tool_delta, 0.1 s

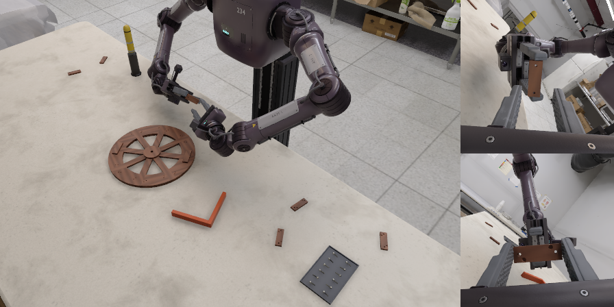R -148 828 1129, 63 -28 -72, -65 -70 -30, 57. L -118 828 1070, -42 0 91, 64 -71 29, 37. Base. Camera 1739, -1 70 71, 100 1 0

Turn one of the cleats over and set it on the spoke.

R501498501500502498490 L500500500
